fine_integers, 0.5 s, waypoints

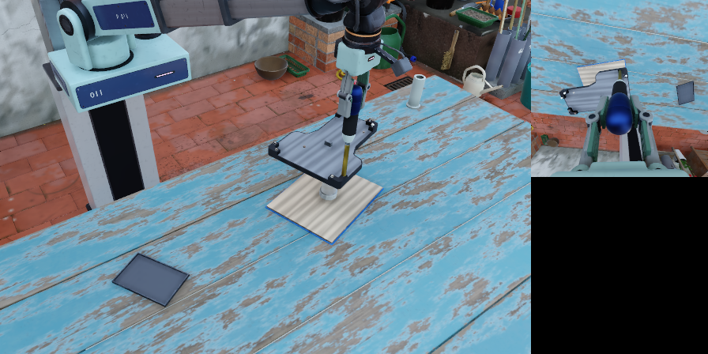R 770 285 384, -2 0 -100, 19 -98 -1, 34. Base. Camera 1347 -304 878, -64 42 -65, 55 83 0
77016,28469,38432,-31232,-2946,274,3371,0,0,0

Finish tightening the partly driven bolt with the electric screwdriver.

77161,28500,38126,-31294,-2933,413,14,-5,17,-1
